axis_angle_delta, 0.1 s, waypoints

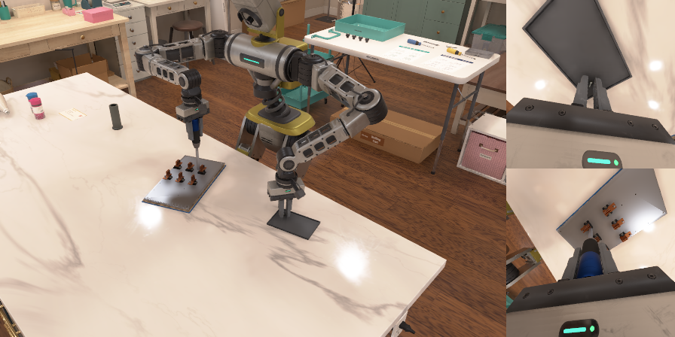R 366 -43 936, 0 2 -100, 100 -5 0, 31. L 341 354 776, 0 0 -100, 82 -58 0, 12. Base. Camera 1246 1035 1683, -62 -56 -54, -67 74 0

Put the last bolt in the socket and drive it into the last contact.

right position: 0.0 0.0 -0.1; rotation: 0.17 0.16 -0.97 0.8; gripper: 0.0
left position: 0.1 -0.1 0.1; rotation: 0.24 -0.90 -0.37 0.1
base: 0.0 0.0 0.0
